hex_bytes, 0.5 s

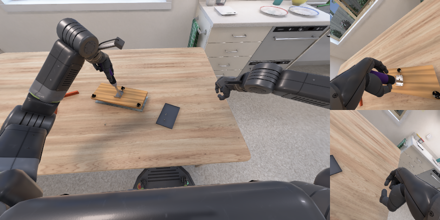R 260 418 352, 0 100 0, -6 0 100, 2, tips 18 34 107, 18 60 108, 7 43 74, -10 40 66, -21 39 60. L -257 358 418, -3 100 -9, 28 -8 -96, 32, tips 16 -23 124, 23 -71 125, 6 -70 125, -10 -40 66, -21 -39 60. Base. Head -3 53. Camera 561, 0 84 54, 100 0 0

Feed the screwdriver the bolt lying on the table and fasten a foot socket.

805802800800800800F8A8008008008008008008008008008008008008008008007F083E7DA800800800AA67F3808801800800800800800800800800800800800800800800800800800
